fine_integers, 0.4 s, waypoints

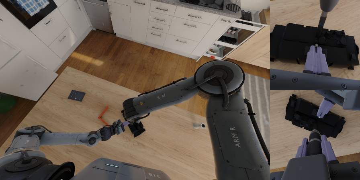R 271 30 198, -2 0 -100, 27 96 0, 30. L 237 72 66, 48 -60 -64, -78 -62 0, 2. Base. Head 10 68. Camera 216 10 865, 37 7 -93, 18 -98 0
27088,2955,19832,-4281,-30930,1,3033,23698,7240,6632,23018,-11071,10788,196,0,0,0,1762,11855

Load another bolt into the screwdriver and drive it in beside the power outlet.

27093,2953,19423,-4282,-30929,0,106,23767,7328,6374,23083,-11083,10738,262,5,-11,0,1792,11857
